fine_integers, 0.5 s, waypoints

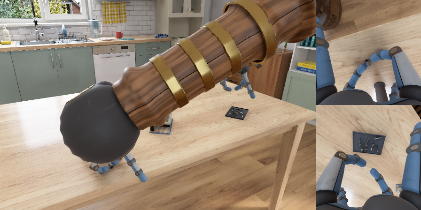R 570 -390 129, 0 0 -100, 38 92 0, 24, tips 0 -22 163, 144 0 159, 0 22 163, -144 0 160. L 623 366 0, 0 1 -100, -23 97 1, 23, tips 0 21 162, 146 0 157, 0 -22 162, -144 0 159. Base. Camera 19 726 524, 66 -65 -38, -70 -71 0
56991,-38970,12929,-6113,-30799,14,2382,0,-2190,16317,14403,-13,15940,4,2152,16313,-14363,-5,15974,62271,36628,-19,-3661,31175,91,2311,0,2118,16245,14625,23,15739,-19,-2153,16226,-14432,24,15916,0,0,0

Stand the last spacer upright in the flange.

57034,-39003,12889,-6111,-30797,9,2343,0,-2111,16341,14585,-14,15773,4,2159,16333,-14601,-5,15802,62196,36585,-302,-3792,31203,14,907,0,1249,16254,14551,23,15705,-17,-1433,16235,-14598,25,15723,-5,26,0
